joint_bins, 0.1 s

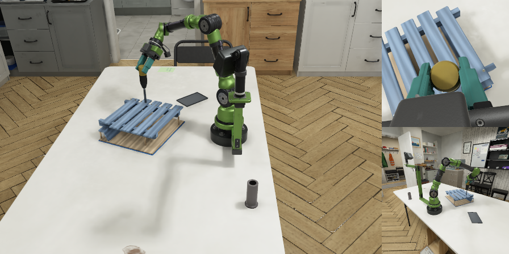R joints 42 16 0 94 19 92 -133, 410 -153 272, 45 55 -70, 77 -64 0, 36. Camera 27 1501 971, 8 -85 -52, -100 -8 -3

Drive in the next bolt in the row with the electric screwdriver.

128 128 128 129 128 127 128 0
